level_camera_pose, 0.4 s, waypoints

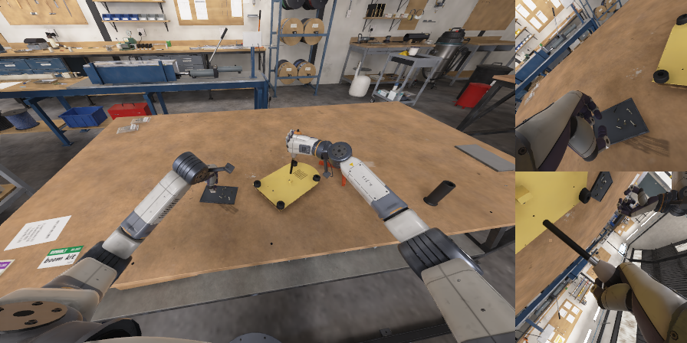R 138 368 623, -14 4 99, -98 11 -15, 0, tips 35 64 103, 20 38 68, 6 37 68, -9 33 64, -22 31 61. L -167 501 469, 4 100 3, 6 3 -100, 5, tips 17 -33 106, 18 -61 108, 6 -43 74, -10 -41 66, -21 -39 60. Base. Head 12 42. Camera 582, 0 67 74, 100 0 0
R535592406486504599402511485000t500500500i500500500m500500500r500500500l500500500 L458625367504600503506503400005t500500500i500500500m500500500r500500500l500500500 B500500500 E500500

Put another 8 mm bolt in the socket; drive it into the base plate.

R534592406486504599402511485000t499501499i501509490m500509491r499510488l501509486 L463635369505600506533504406006i500499500l500500499
